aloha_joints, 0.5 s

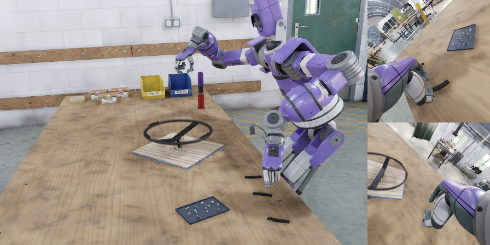R joints 94 59 -34 121 72 -94 32, 494 -226 281, 0 0 -100, 96 29 0, 13, tips 18 27 107, 17 67 108, 6 43 74, -10 40 66. L joints 76 104 -81 113 40 -55 105, 332 579 40, 0 0 -100, -39 -92 0, 7, tips 18 -31 106, 18 -63 107, 6 -44 72, -10 -40 63. Torso joints 366. Base. Camera 745 1621 646, -12 -94 -32, -99 14 -4
[1.324, 1.824, -1.414, 1.965, 0.699, -0.955, 1.837, 0.07, 0.018, -0.031, 0.106, 0.018, -0.063, 0.107, 0.006, -0.044, 0.072, -0.010, -0.040, 0.063, 1.642, 1.028, -0.590, 2.114, 1.255, -1.648, 0.564, 0.14, 0.018, 0.027, 0.107, 0.017, 0.067, 0.108, 0.006, 0.043, 0.074, -0.010, 0.040, 0.066, 0.366, 0.000, 0.000, 0.000]

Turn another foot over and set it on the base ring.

[1.298, 1.691, -1.427, 1.876, 0.634, -0.970, 1.901, 0.09, 0.017, -0.030, 0.106, 0.018, -0.064, 0.108, 0.006, -0.044, 0.074, -0.010, -0.040, 0.066, 1.642, 1.027, -0.590, 2.113, 1.254, -1.647, 0.563, 0.14, 0.017, 0.027, 0.107, 0.017, 0.067, 0.108, 0.006, 0.043, 0.074, -0.010, 0.040, 0.066, 0.366, 0.000, 0.000, 0.000]
